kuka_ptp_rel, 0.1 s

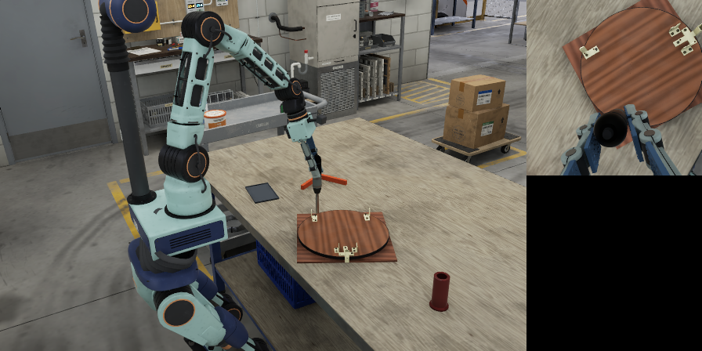R joints -24 14 -13 121 -19 37 70, 475 21 961, 22 -21 -95, -70 -71 -1, 30. Torso joints 331. Base. Camera -314 -1274 1635, 38 83 -41, 90 -44 -6

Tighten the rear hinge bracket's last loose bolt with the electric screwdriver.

PTP_REL {A1 -0.18, A2 -0.05, A3 0.03, A4 0.06, A5 -0.08, A6 0.04, A7 0.26}
GRIP(15.2)
